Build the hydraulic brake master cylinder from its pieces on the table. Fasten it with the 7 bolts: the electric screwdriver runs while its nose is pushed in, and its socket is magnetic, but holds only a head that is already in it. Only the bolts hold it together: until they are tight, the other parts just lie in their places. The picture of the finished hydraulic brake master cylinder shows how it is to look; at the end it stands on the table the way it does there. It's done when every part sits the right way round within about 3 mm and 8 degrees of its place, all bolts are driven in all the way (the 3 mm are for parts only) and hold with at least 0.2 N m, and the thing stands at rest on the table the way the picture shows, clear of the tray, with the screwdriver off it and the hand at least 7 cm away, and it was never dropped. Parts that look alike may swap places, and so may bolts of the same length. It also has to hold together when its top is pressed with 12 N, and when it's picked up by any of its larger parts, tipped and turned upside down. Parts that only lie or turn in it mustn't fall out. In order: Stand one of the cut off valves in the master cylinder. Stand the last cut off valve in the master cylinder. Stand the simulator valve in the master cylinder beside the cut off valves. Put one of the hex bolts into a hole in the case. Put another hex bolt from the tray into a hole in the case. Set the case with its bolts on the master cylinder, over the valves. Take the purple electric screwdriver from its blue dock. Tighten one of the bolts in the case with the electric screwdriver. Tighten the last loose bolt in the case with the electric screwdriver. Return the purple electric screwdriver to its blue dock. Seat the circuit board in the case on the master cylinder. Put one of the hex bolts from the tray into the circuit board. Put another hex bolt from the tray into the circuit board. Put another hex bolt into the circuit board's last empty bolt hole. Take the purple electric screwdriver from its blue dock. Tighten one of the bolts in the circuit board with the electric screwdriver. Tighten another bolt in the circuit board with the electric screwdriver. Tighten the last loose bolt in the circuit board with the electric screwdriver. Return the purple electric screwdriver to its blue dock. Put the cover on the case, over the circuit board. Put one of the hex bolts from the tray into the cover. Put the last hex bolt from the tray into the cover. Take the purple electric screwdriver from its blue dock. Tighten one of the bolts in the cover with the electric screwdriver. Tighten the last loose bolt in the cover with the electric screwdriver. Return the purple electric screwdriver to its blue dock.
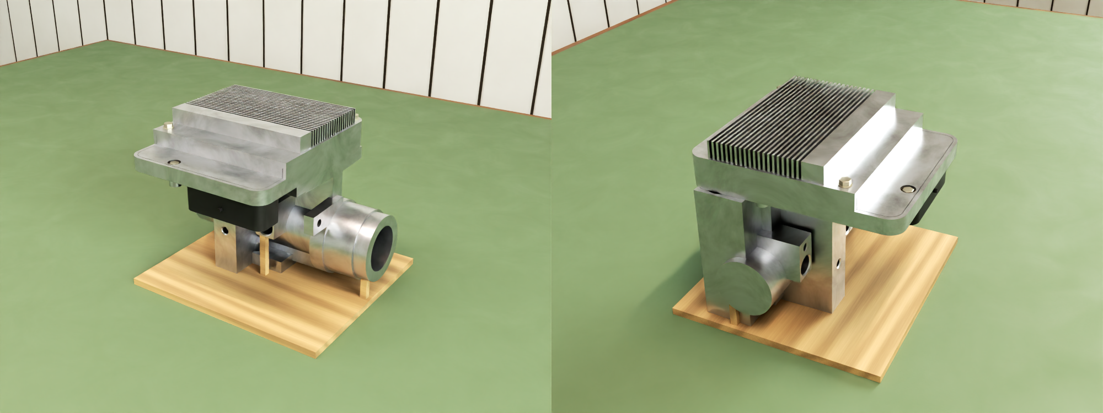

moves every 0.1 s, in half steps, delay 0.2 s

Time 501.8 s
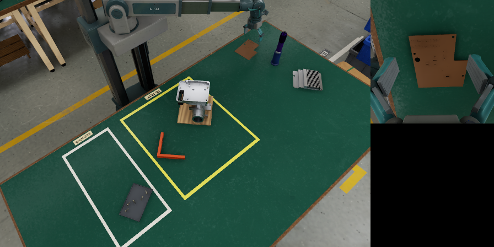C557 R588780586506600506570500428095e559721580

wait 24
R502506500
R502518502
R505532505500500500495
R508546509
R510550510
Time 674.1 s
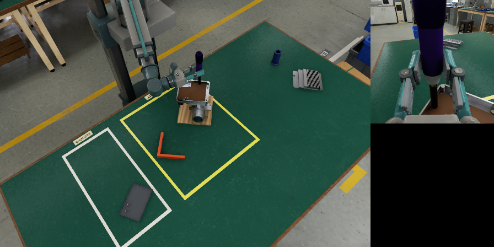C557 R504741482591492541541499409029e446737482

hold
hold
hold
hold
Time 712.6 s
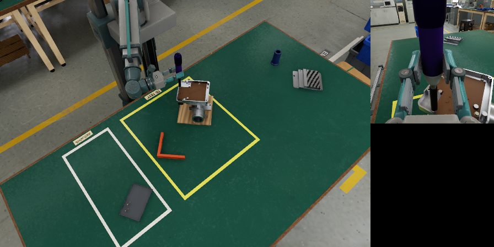C557 R480738477591492541541501409029e427734478

R508486486
R508500486
R506506489
R503506493
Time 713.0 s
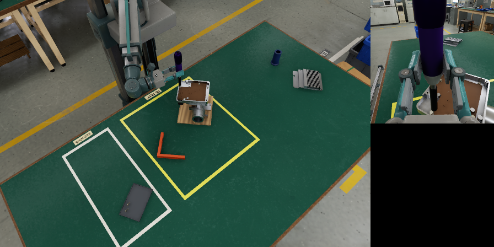C557 R481734476591492541541500409029e427732477

hold
hold
hold
hold
hold
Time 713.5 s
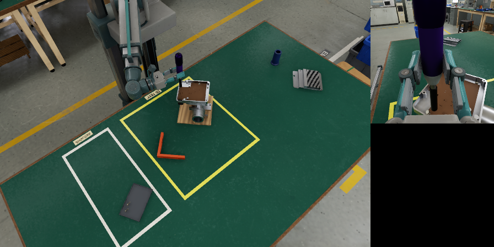C557 R482735474591492541541500409029e428733476

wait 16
R499500504
R497500505
R495502507
R495502507502500500500
R496502509
R496500511
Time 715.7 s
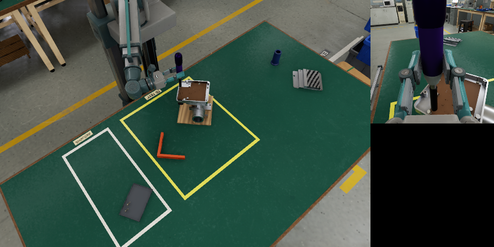C557 R481735475591492541541500409029e427733476

R498504509
R497506507
R498510502
R500508500
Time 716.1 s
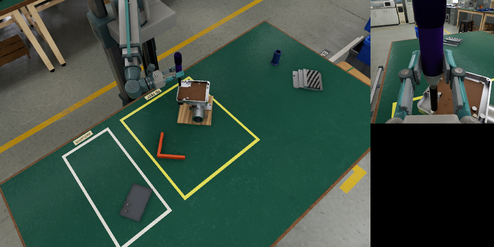C557 R481736477591492541541501409029e427733478

R502508498
hold
R500504500
hold
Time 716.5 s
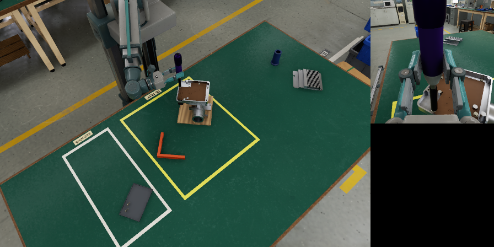C557 R481737477591492541541501409029e427735478

R500498500
hold
hold
hold
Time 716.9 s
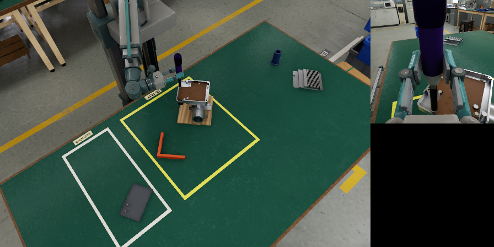C557 R481738477591491541541501409029e427735478

hold
hold
hold
R498502500
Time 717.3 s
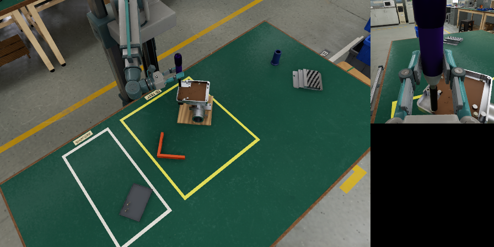C557 R481737477591492541541501409029e427735478

R500504500
R500506500
R502506500
hold
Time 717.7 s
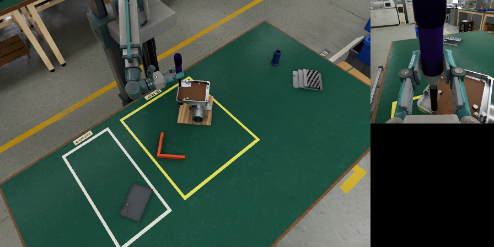C557 R481738477591491541541501409029e427735478

R502504502
R500502502
R498504502
R498504500
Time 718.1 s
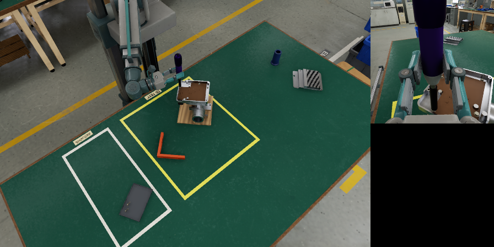C557 R481738477591491541541502409029e427735478

R497504496
hold
R501504494498500500500
hold
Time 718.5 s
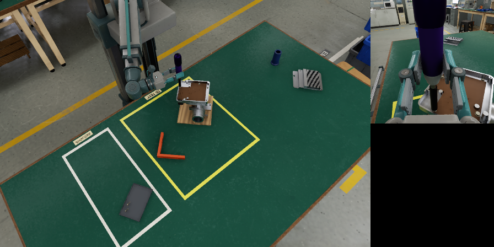C557 R480738477591491541541501409029e427736478

R502504498
hold
hold
hold
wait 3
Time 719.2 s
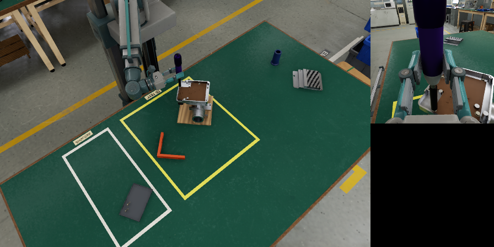C557 R480738477591491541541502409029e427736478

hold
R502502498
hold
R501500496
R503502495
R503502493
R503502493
hold
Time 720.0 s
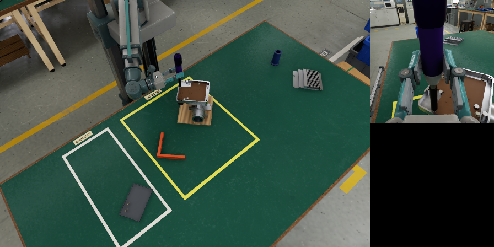C557 R480738477591491541541502409029e427735478

R501500496
hold
R500502498
R500502500
hold
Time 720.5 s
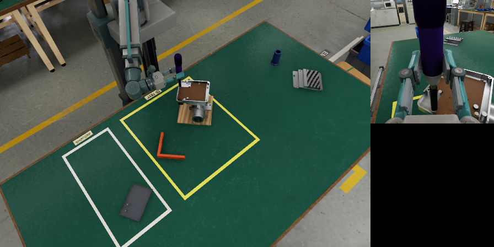C557 R481738477591491541541502409029e427735477

hold
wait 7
R499504496
R501504496
hold
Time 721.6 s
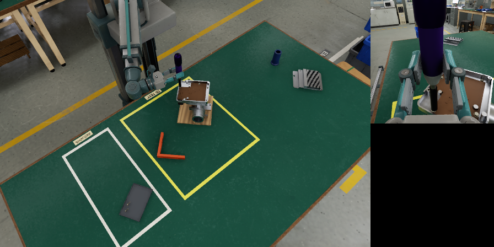C557 R481738477591491541541501409029e427735478

R504504499
hold
R502504502
R500504502
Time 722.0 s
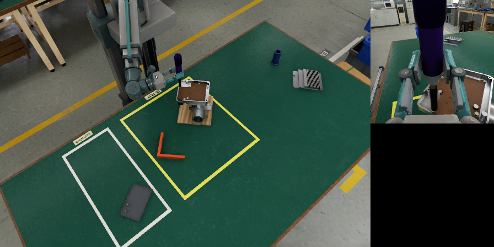C557 R481738477591491541541502409029e427735478

R498504502
hold
R498504500
R498504498
